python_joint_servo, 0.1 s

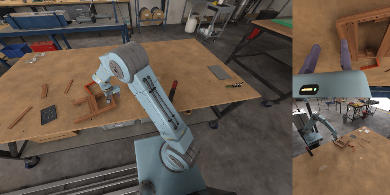R joints -37 38 2 97 -16 53 9, 481 334 111, 0 0 -100, -29 96 0, 48. Torso joints 455. Base. Camera 13 170 675, 60 -12 -79, -20 -98 0
arm.servo_j([-0.652, 0.664, 0.028, 1.685, -0.275, 0.925, 0.157])
arm.gripper.move(0.048)
torso.move(0.455)
base.move(0.000, 0.000, 0.000)

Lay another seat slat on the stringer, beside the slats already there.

arm.servo_j([-0.654, 0.665, 0.027, 1.684, -0.275, 0.926, 0.158])
base.move(0.000, 0.003, 0.000)
